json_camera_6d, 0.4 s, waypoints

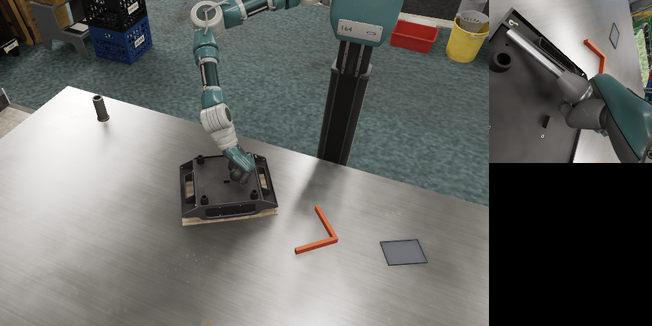R -27 66 1230, -26 87 43, 96 26 7, 0, tips 36 63 102, 20 34 73, 5 33 72, -9 28 69, -21 28 67. Base. Camera 1010, 1 -70 -71
{"arm": {"position": [-0.027, 0.066, 1.230], "rotation": [0.046, -0.429, 0.902, 0.964, 0.256, 0.072], "gripper": 0.000, "thumb": [0.036, 0.063, 0.102], "index": [0.020, 0.034, 0.073], "middle": [0.005, 0.033, 0.072], "ring": [-0.009, 0.028, 0.069], "little": [-0.021, 0.028, 0.067]}, "base": [0.000, 0.000, 0.000]}

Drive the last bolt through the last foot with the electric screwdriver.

{"arm": {"position": [-0.037, 0.059, 1.229], "rotation": [0.084, -0.453, 0.888, 0.885, 0.443, 0.143], "gripper": 0.000, "thumb": [0.034, 0.065, 0.102], "index": [0.021, 0.043, 0.055], "middle": [0.005, 0.043, 0.057], "ring": [-0.010, 0.040, 0.052], "little": [-0.023, 0.041, 0.048]}, "base": [0.000, 0.000, 0.000]}
